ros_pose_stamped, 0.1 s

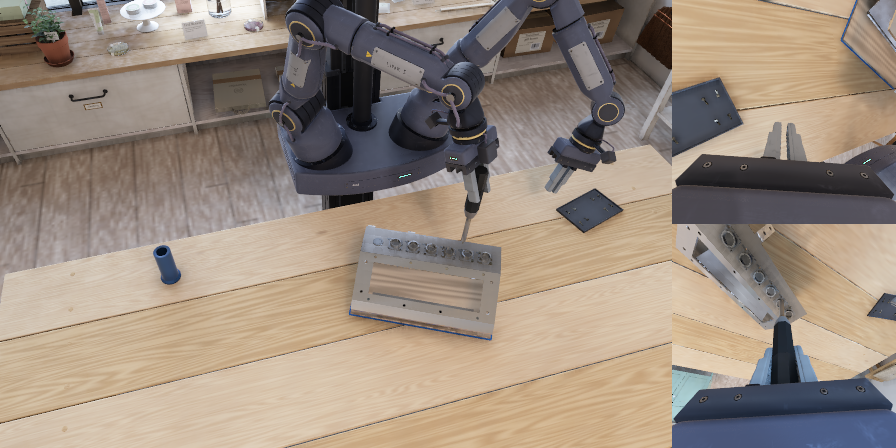R 514 71 300, 32 20 -93, -52 85 0, 28. L 381 371 106, 11 -40 -91, -16 -91 38, 7. Base. Camera 1204 -411 1092, -64 17 -75, 27 96 -1
right_pose: {position: {x: 0.5138, y: 0.0710, z: 0.3003}, orientation: {x: -0.266, y: 0.945, z: 0.052, w: 0.182}}
right_gripper: {position: 0.0279}
left_pose: {position: {x: 0.3806, y: 0.3714, z: 0.1065}, orientation: {x: 0.975, y: -0.069, z: 0.071, w: 0.199}}
left_gripper: {position: 0.0073}
base: {forward: 0.0000, left: 0.0000, turn_left: 0.000}

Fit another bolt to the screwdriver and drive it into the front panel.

right_pose: {position: {x: 0.5158, y: 0.0718, z: 0.2916}, orientation: {x: -0.261, y: 0.947, z: 0.051, w: 0.182}}
right_gripper: {position: 0.0000}
left_pose: {position: {x: 0.3721, y: 0.4237, z: 0.0952}, orientation: {x: 0.992, y: 0.031, z: 0.030, w: 0.118}}
left_gripper: {position: 0.0086}
base: {forward: 0.0000, left: 0.0001, turn_left: 0.000}
